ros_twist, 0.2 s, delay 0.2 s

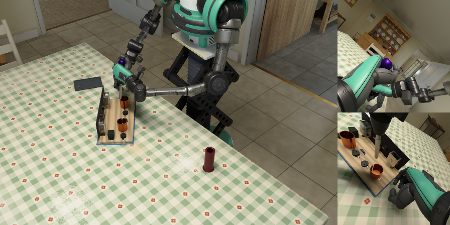R 388 -83 60, -7 17 -98, 98 -17 -10, 4, tips 18 33 107, 18 61 108, 6 43 74, -10 41 66, -21 39 60. L 394 -39 259, -63 -78 3, -76 60 -25, 0, tips 35 -64 103, 20 -37 69, 6 -35 69, -9 -31 65, -21 -30 63. Base. Camera 989 1219 1069, -43 -64 -63, -83 56 -1

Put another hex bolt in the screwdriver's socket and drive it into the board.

right_twist: {linear: {x: -0.021, y: 0.031, z: 0.013}, angular: {x: -0.25, y: -0.06, z: -0.51}}
right_gripper: {position: 0.004}
right_thumb: {thumb_x: 0.000, thumb_y: 0.000, thumb_z: 0.000}
right_index: {index_x: 0.000, index_y: 0.000, index_z: 0.000}
right_middle: {middle_x: 0.000, middle_y: 0.000, middle_z: 0.000}
right_ring: {ring_x: 0.000, ring_y: 0.000, ring_z: 0.000}
right_little: {little_x: 0.000, little_y: 0.000, little_z: 0.000}
left_twist: {linear: {x: 0.013, y: -0.001, z: -0.094}, angular: {x: -0.03, y: 0.07, z: 0.10}}
left_gripper: {position: 0.000}
left_thumb: {thumb_x: 0.000, thumb_y: 0.000, thumb_z: 0.000}
left_index: {index_x: 0.000, index_y: 0.000, index_z: 0.000}
left_middle: {middle_x: 0.000, middle_y: 0.000, middle_z: 0.000}
left_ring: {ring_x: 0.000, ring_y: 0.000, ring_z: 0.000}
left_little: {little_x: 0.000, little_y: 0.000, little_z: 0.000}
cmd_vel: {linear: {x: 0.000, y: 0.000}, angular: {z: 0.00}}
